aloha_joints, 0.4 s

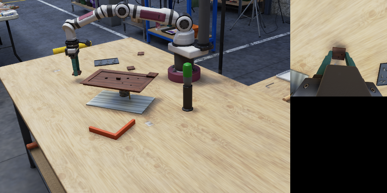R joints 35 70 40 -24 82 -24, 466 -323 52, 0 0 -100, -57 -82 0, 41. Camera 958 1205 667, -45 -77 -45, -84 53 -6
[0.608, 1.224, 0.700, -0.413, 1.434, -0.418, 0.51]

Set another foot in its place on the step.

[0.490, 1.016, 0.907, -0.413, 1.443, -0.210, 0.39]
